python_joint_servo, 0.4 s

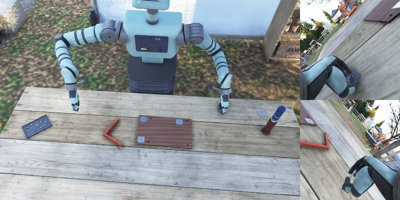R joints 6 78 -1 120 80 -68 45, 451 -381 880, 0 0 -100, 99 16 0, 4, tips 15 27 90, 15 52 92, 6 37 62. L joints -23 35 22 127 57 -75 34, 314 443 766, 0 0 -100, -98 -20 0, 5, tips 15 -27 90, 15 -52 92, 5 -36 62. Torso joints 209. Base. Camera 1201 86 1905, -63 -6 -77, -9 100 0
right.servo_j([0.111, 1.360, -0.026, 2.088, 1.396, -1.181, 0.780])
right.gripper.move(0.004)
right.move_thumb(0.015, 0.027, 0.090)
right.move_index(0.015, 0.052, 0.092)
right.move_middle(0.006, 0.037, 0.062)
left.servo_j([-0.400, 0.612, 0.377, 2.219, 0.990, -1.314, 0.598])
left.gripper.move(0.005)
left.move_thumb(0.015, -0.027, 0.090)
left.move_index(0.015, -0.052, 0.092)
left.move_middle(0.005, -0.036, 0.062)
torso.move(0.209)
base.move(0.000, 0.000, 0.000)

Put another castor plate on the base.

right.servo_j([0.112, 1.360, -0.026, 2.088, 1.398, -1.181, 0.780])
left.servo_j([-0.397, 0.605, 0.367, 2.205, 0.976, -1.299, 0.584])
left.move_thumb(0.015, -0.026, 0.090)
left.move_middle(0.005, -0.037, 0.062)
